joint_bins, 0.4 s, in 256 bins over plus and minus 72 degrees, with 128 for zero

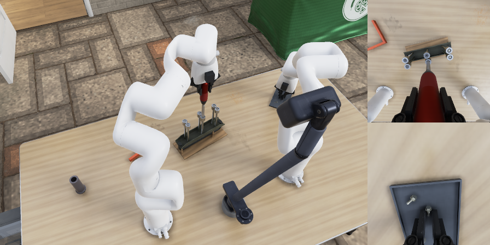R joints -12 22 -15 125 11 36 17, 484 -551 29, -2 3 -100, -80 -60 0, 11. L joints 23 -2 23 91 1 91 46, 375 -6 397, -1 -1 -100, 0 -100 1, 34. Camera -383 346 1256, 57 -19 -80, -35 -94 -2

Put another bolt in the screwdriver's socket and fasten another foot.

128 128 128 128 128 128 128 0 128 128 128 128 128 128 128 0
